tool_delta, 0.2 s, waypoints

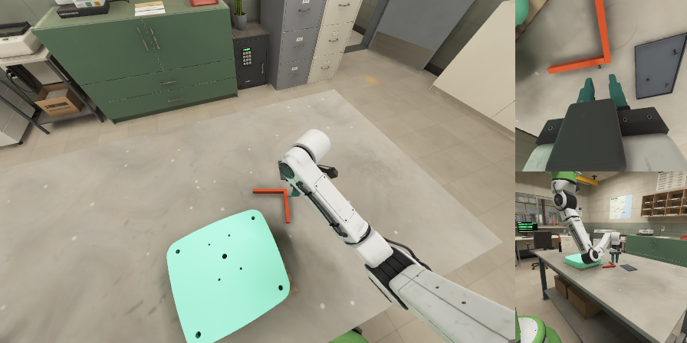R 135 561 302, 0 100 1, 0 -1 100, 29. Base. Head -20 56. Camera 1385, 0 83 56, 100 0 0

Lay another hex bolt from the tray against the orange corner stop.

R499499493501500499501 B500500500 E503500
